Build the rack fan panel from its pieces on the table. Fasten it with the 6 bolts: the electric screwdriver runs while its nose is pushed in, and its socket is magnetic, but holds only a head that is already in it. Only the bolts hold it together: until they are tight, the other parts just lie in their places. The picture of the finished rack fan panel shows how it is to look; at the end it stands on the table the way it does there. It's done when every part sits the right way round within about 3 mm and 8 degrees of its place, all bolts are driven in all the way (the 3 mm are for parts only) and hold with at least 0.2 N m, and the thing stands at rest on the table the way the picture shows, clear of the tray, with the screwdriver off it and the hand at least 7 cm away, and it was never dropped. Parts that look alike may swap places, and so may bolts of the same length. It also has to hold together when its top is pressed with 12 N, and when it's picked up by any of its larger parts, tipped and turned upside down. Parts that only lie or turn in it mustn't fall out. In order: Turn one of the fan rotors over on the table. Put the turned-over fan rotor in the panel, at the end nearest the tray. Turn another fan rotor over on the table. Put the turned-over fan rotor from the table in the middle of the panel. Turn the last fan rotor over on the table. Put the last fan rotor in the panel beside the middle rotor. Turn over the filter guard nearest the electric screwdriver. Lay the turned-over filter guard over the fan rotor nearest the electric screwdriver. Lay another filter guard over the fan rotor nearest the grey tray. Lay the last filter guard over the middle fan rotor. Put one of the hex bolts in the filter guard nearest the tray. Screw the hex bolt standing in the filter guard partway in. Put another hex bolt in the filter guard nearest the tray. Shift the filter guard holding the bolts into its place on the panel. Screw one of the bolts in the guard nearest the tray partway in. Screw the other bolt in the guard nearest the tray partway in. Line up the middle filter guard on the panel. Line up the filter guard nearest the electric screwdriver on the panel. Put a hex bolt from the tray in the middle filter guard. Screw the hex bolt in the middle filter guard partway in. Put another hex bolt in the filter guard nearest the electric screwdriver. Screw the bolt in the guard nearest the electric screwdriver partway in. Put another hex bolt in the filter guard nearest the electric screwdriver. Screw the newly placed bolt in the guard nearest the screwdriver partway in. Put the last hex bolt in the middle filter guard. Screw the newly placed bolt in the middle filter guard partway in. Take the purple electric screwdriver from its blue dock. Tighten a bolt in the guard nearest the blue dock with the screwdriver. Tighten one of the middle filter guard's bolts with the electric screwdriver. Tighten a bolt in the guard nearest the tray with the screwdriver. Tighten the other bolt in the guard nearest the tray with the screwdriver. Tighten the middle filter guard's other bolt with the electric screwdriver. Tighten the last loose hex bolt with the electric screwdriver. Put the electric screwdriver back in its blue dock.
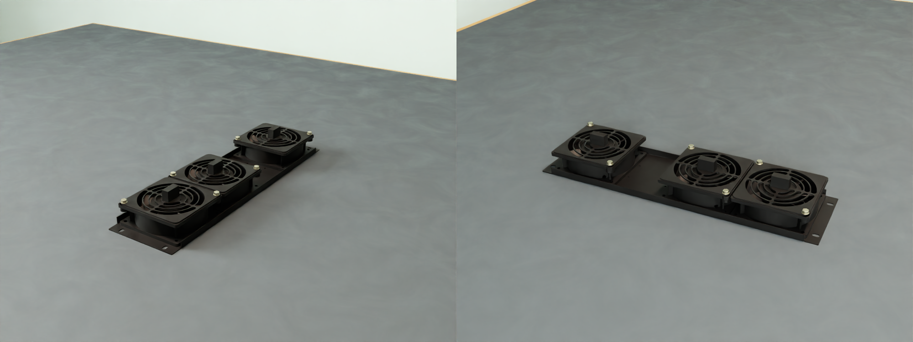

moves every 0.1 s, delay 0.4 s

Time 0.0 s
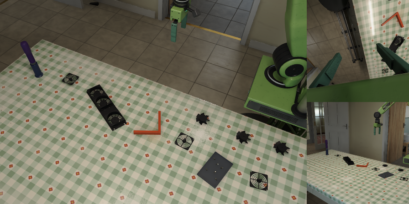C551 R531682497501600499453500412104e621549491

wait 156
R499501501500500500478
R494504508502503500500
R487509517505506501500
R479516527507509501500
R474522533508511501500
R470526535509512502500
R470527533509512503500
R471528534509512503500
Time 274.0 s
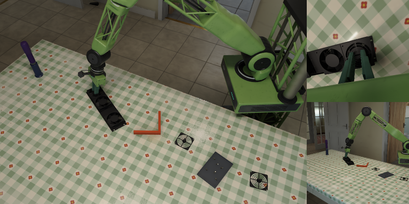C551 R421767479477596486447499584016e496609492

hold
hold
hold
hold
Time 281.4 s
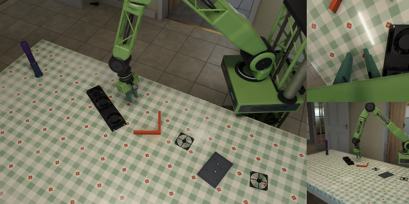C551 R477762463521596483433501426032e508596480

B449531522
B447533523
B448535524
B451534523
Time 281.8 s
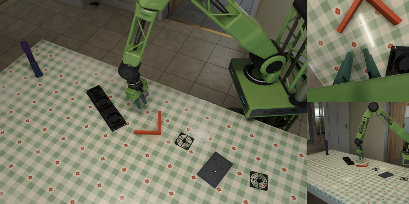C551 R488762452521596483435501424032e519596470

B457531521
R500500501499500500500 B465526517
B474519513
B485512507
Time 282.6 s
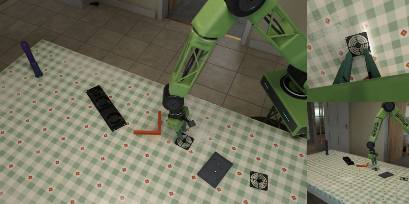C551 R537761410523596486446500416032e564596432

hold
hold
hold
hold
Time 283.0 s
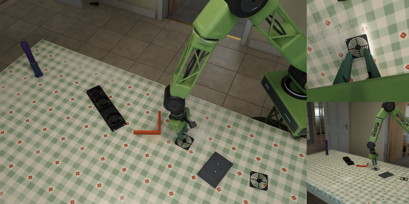C551 R537762409523596485446500416032e565596431

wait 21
R501502499
R504508498
R507514497
R507516497500499500500
R505515497
R503513498
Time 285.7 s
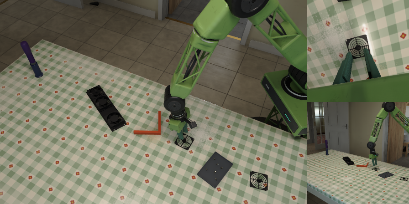C551 R537762409523596485446500416032e565596431

R501511499
R500509499
R499508500
hold
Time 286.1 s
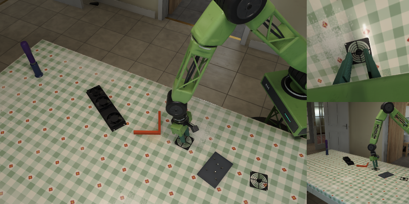C551 R540768408523596486446500416032e562600428

hold
R500499500500500500468
R500500500
hold
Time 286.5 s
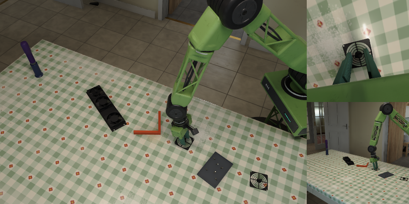C551 R540772408523596486446500416032e560603427

hold
hold
hold
hold
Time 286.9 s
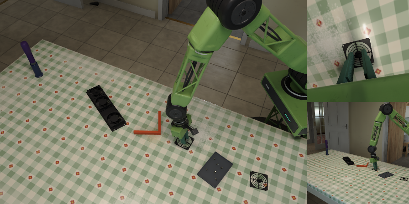C551 R540773408523596486446500416021e559603427

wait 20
R500499500
R500491499500501500500
R497482500501503501500
R484478505502510502500
R470480510502519503500
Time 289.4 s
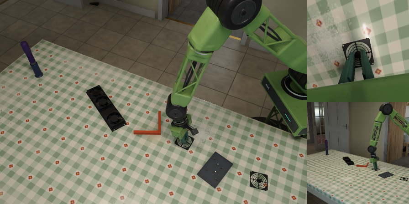C551 R540773408523596486446500416016e559603427

R461484513502526503500
R456486514503529503500
R453487515503530503500
R451487516502531503500
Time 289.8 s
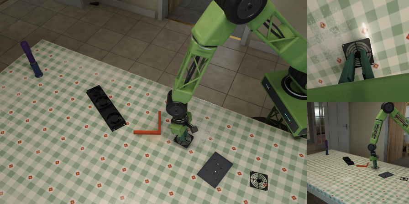C551 R537766408521597486441501420016e563599429

R451489515501531503500
R450493515501531503500
R451495515500531503500
R452495515500532503500
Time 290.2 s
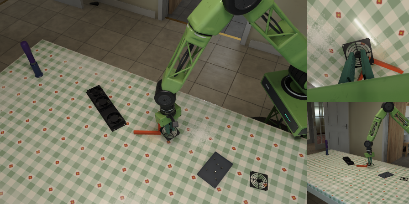C551 R522761413512598483416501445016e563597437

R452495515499532502500
R452496514498531502500
R451498515498531502500
R451499515497531502500
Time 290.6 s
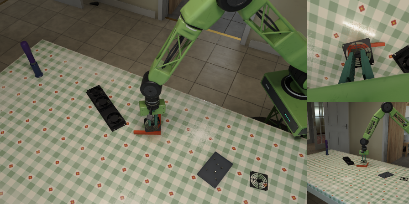C551 R500757420501598482401499489016e560599444

R453503517497530502500
R455506518496529502500
R460507514496525502500
R468506511497521501500
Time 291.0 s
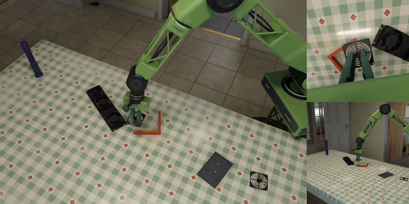C551 R477755427489598483409497541016e554603449

R478504507498515501500
R486503504498509501500
R494501501499504501500
R498500500
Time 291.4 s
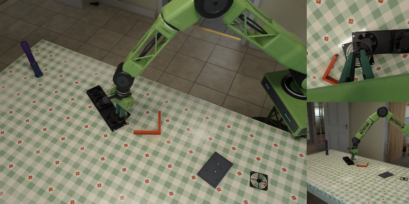C551 R459756433481597484430498572016e547611453

hold
hold
hold
hold
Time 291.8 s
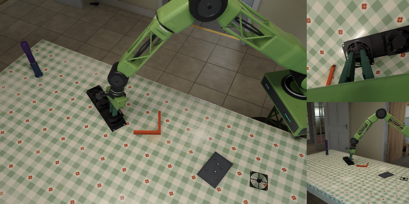C551 R451758436477596485446500584016e545615454

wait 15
R500502500
R500509500
R499517499
R499518499
R500514500
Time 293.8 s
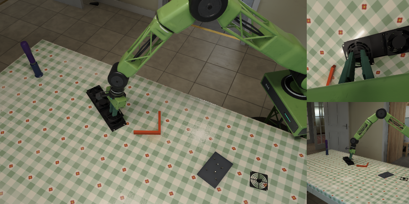C551 R451758436477596485446500584016e545615454

R500509500
R500507500
R500504500
hold
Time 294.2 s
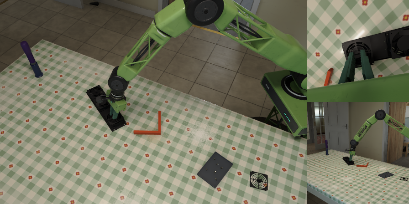C551 R450763436477596485446500584016e542618454

R500501500
hold
hold
R500501500500501500514
R500501500500501500507
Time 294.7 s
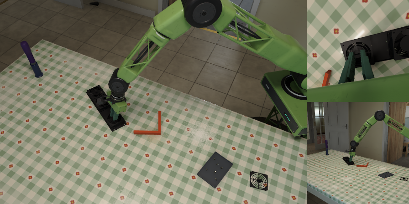C551 R450766436477596486446500584016e541620454

R500501500500500500500
R500500500
hold
hold
hold
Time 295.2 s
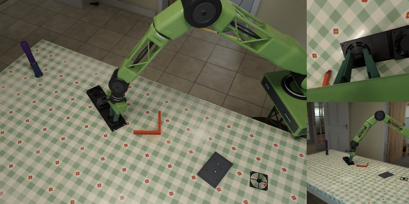C551 R450767436477596486447500585024e541620454

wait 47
R500496500
R500489500
R502482500500498500500
R506479502500495500500
R516481505501489500500
R528485507501480500500
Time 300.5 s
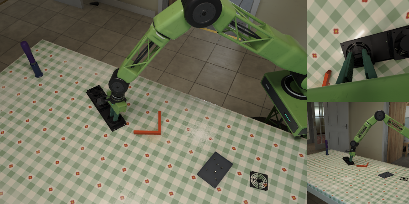C551 R450767436477596486446500584024e541620454

R535492508501474500508
R537501509501472499500
R533509509500474499500
R527514508499478499500
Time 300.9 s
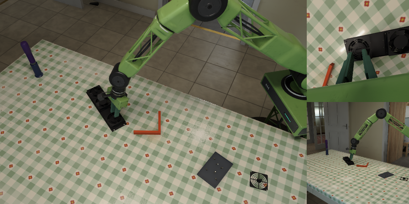C551 R454758437478596484439499580024e545614455

R520515506499484498500
R514512503500490498500
R508507502500495499500
hold
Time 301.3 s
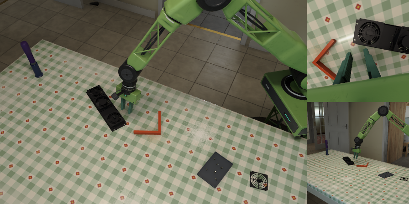C551 R469757440485596478414498551032e550608460

hold
R500500500
hold
hold
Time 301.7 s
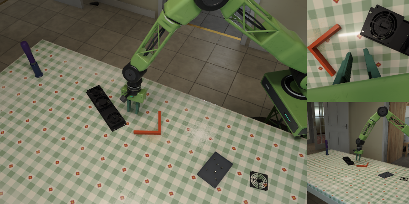C551 R476762442491596475406500535032e548609461

B498501500
B494505500
B488510501
R500500499500499500500 B482515501
B476519501
R500500500 B471523501
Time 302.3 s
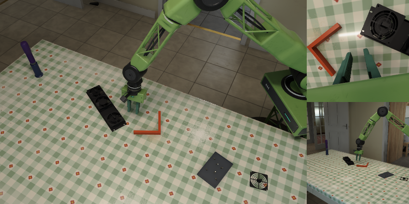C551 R476763442491596475406500535032e549609462

B467527502
B462531502
B458535502
B454538502
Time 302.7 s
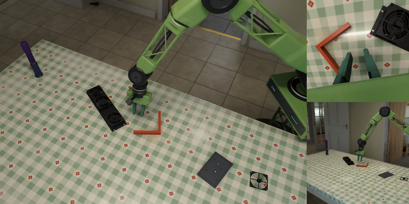C551 R482763438491596475406501534032e557609457

B451540502
B448542502
B446544503
B445546503
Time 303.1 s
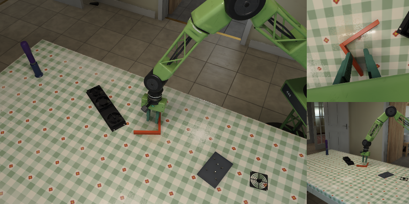C551 R502763426492596475406501534032e575609447

B445546503
B444546502
B444547502
B445547503
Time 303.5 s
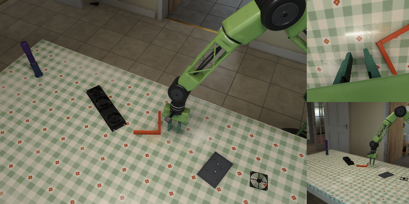C551 R528762412492596475406501533032e600609432

B447545503
B449543502
B452541502
B455539502
